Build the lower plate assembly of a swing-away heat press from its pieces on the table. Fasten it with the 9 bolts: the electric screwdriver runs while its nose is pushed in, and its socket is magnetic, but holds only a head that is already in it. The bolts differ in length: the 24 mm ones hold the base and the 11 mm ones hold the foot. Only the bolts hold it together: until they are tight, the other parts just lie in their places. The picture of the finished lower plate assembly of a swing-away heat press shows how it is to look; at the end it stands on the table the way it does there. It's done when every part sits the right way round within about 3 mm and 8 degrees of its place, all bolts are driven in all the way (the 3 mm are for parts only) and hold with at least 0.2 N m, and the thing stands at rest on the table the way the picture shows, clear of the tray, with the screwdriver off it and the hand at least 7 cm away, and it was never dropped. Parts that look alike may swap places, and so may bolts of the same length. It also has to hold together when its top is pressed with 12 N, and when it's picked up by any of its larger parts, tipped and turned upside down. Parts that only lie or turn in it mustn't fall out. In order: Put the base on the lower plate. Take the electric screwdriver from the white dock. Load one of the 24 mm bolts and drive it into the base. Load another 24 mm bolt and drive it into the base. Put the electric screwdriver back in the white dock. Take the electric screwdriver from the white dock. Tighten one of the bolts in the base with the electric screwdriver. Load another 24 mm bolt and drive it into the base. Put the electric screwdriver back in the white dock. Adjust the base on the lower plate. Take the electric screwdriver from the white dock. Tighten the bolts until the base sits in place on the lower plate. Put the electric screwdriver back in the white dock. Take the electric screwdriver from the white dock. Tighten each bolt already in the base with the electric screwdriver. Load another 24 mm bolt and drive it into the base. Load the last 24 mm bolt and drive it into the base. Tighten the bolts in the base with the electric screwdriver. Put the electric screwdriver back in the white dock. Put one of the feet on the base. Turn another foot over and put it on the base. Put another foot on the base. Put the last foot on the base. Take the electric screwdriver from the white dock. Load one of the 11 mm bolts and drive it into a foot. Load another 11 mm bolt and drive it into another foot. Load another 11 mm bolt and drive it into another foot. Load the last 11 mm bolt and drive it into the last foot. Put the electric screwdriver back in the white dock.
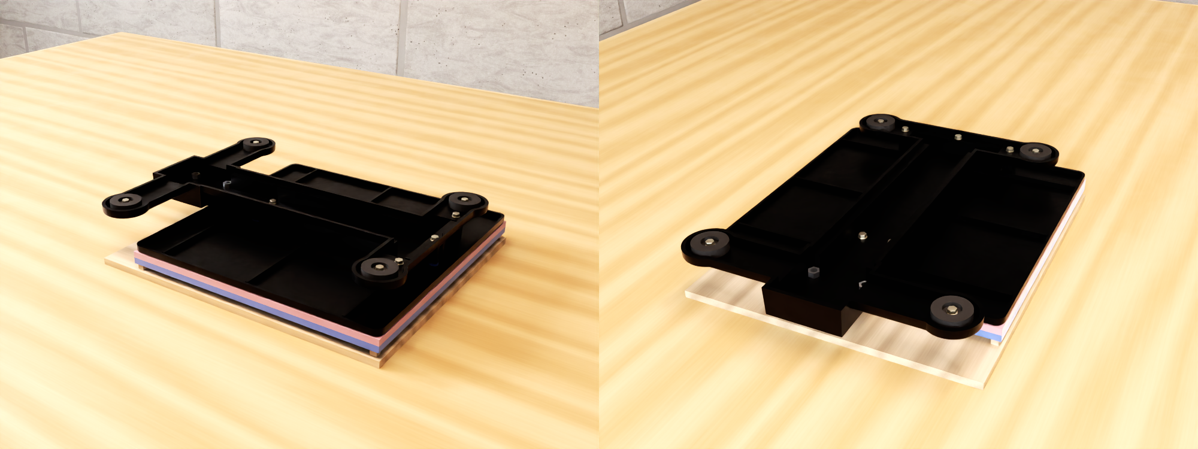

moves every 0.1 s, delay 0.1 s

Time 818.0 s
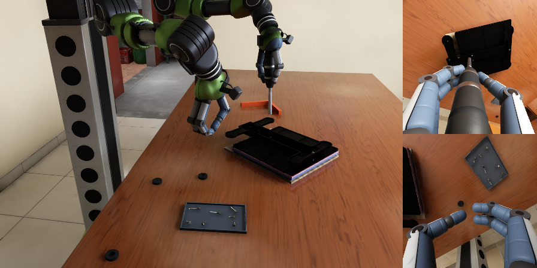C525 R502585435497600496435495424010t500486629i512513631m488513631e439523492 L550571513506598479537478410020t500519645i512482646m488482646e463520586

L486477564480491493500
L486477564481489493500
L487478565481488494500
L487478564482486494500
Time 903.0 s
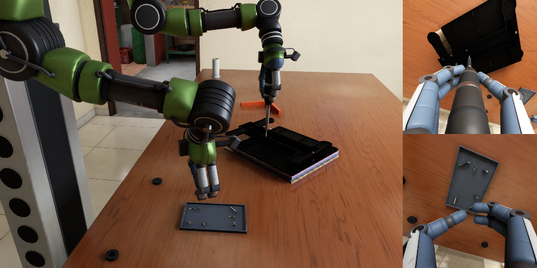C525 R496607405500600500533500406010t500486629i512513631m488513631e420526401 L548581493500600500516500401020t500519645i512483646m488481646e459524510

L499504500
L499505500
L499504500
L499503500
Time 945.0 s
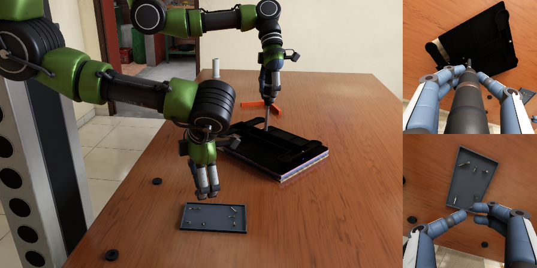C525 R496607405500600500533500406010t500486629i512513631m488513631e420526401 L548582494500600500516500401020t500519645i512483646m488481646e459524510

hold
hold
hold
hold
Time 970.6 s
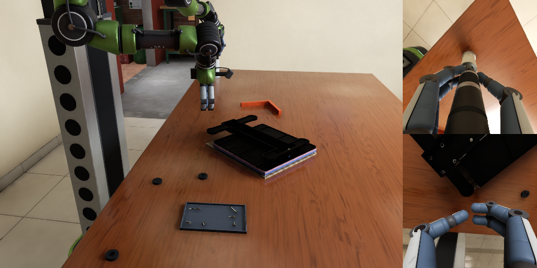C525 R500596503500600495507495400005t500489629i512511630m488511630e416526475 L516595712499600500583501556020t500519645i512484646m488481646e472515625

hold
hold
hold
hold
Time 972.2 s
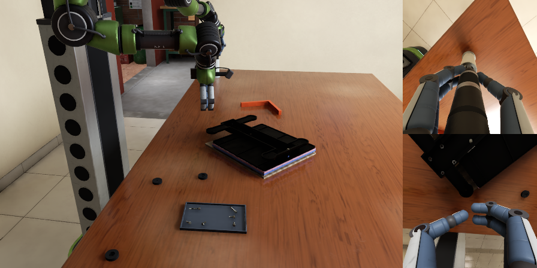C525 R500596503500600495507495400005t500489629i512511630m488511630e416526475 L516595713499600500583501556020t500519645i512484646m488481646e473515625

hold
hold
hold
hold
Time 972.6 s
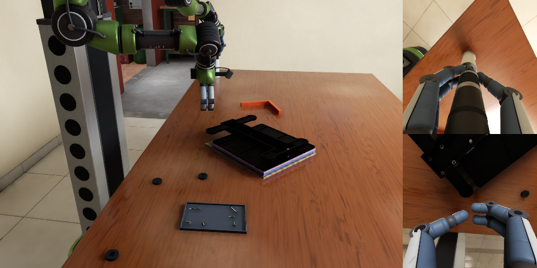C525 R500596503501600495507495400005t500489629i512511630m488511630e416526475 L516595713499600500583500556020t500519645i512484646m488481646e473515625

hold
hold
Lt500479491i500514495m500518493
Lt500495498i500503499m500505499
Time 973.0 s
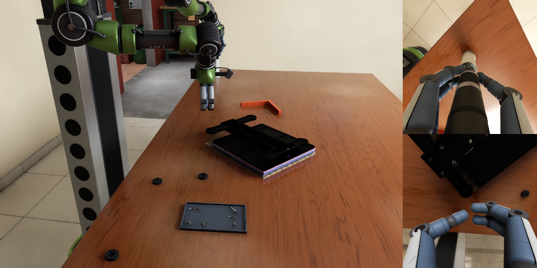C525 R500596503500600495507495400005t500489629i512511630m488511630e416526475 L516595713499600500583500556020t500519645i512483646m488481646e473515625

Lt500501500i500499500m500499500
L499500499t500502500i500498500m500498500
hold
hold
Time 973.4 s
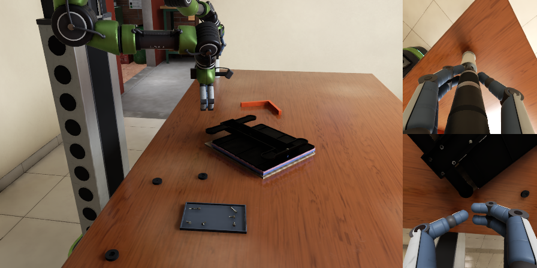C525 R500596503500600495507495400005t500489629i512511630m488511630e416526475 L516594713499600500583500556026t500522645i512481646m488478646e473515625

Lt500505500i500493500m500495500
Lt500507500i500490500m500492500
Lt500507500
Lt500503500i500496500m500498500
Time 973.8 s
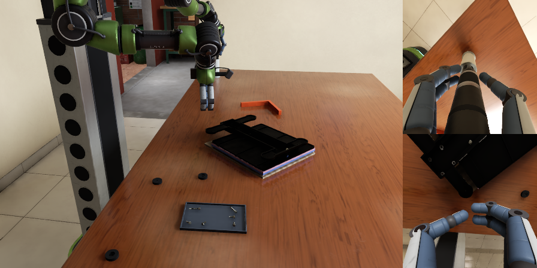C525 R500596503500600495507495400005t500489629i512511630m488511630e416526475 L516594713499600501583500556039t500528645i512473646m488472646e473515625

Lt500505500i500495500m500496500
Lt500508500i500492500m500493500
hold
hold
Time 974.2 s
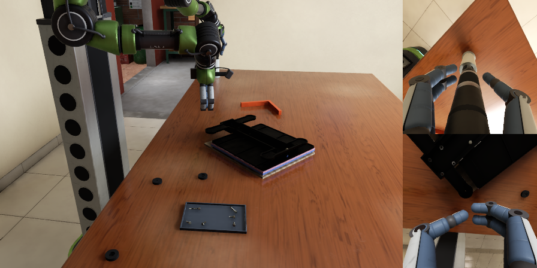C525 R500596503501600495507495400005t500489629i512511630m488511630e416526475 L516594713499600500583500556052t500535645i512466646m488466646e473515625

hold
hold
L499500499t500503500i500497500m500497500
L499497499
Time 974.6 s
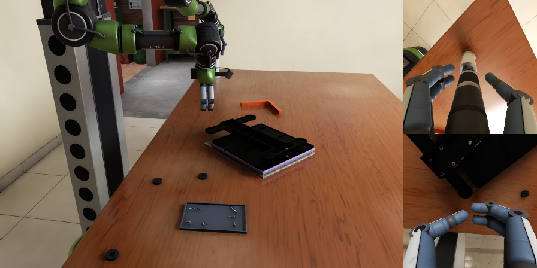C525 R500596503501600495507495400005t500489629i512511630m488511630e416526475 L516594713499600500583500556056t500537645i512464646m488464646e473515625

L499493499t500506500i500494500m500494500
L499486499t500508500i500492500m500492500
L499477499t500505500i500495500m500495500
L499465499t500509500i500490500m500490500
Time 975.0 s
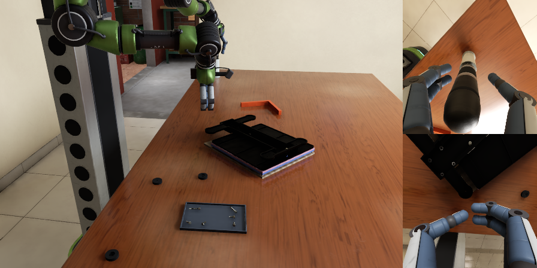C525 R500596503500600495507495400005t500489629i512511630m488511630e416526475 L516591713499600500583500556071t500545645i512457646m488457646e472516624

L499456499t500505500i500495500m500495500
L499448499t500511500i500489500m500488500
L498444499t500504500i500496500m500496500
L498442499t500511500i500489500m500489500
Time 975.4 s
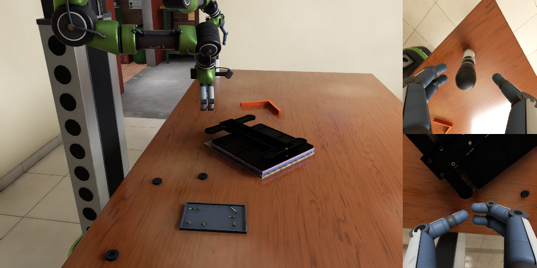C525 R500596503500600495507495400005t500489629i512511630m488511630e416526475 L516577713499600501583500556090t500554646i512447647m488447646e471517622

L497446499t500505500i500495500m500496500
L498455499t500509500i500491500m500491500
L499468499
L499481499
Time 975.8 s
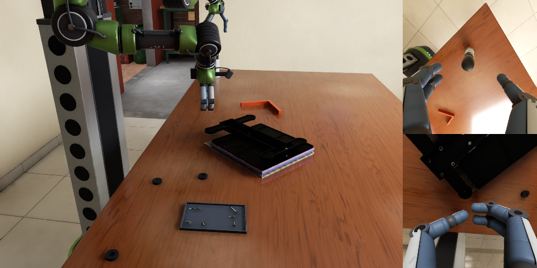C525 R500596503500600495507495400005t500489629i512511630m488511630e416526475 L516562712499600501583500556107t500563646i512439647m488439647e471517622

L499490499
hold
hold
hold
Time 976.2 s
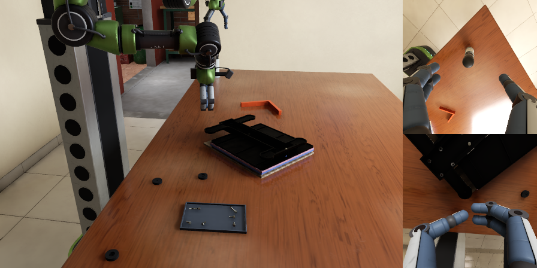C525 R500596503500600495507495400005t500489629i512511630m488511630e416526475 L516560712499600500583500556109t500564646i512438647m488437647e472517623

hold
hold
hold
hold
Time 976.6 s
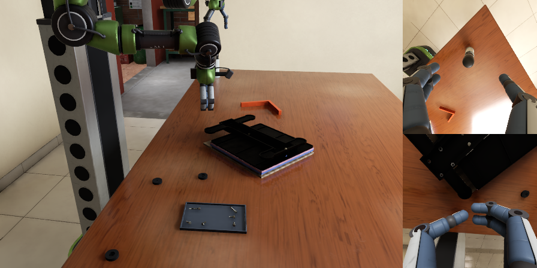C525 R500596503500600495507495400005t500489629i512511630m488511630e416526475 L516560712499600500583501556109t500564646i512438647m488437647e472517623

hold
hold
hold
hold
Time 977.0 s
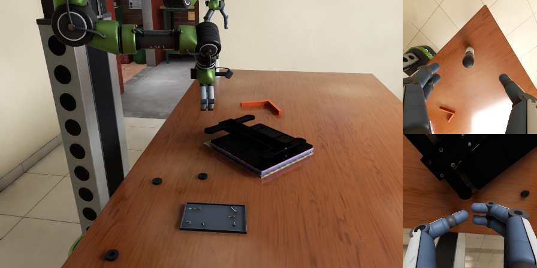C525 R500596503500600495507495400005t500489629i512511630m488511630e416526475 L516560712499600500583501556109t500564646i512438647m488437647e472516623

hold
hold
hold
hold
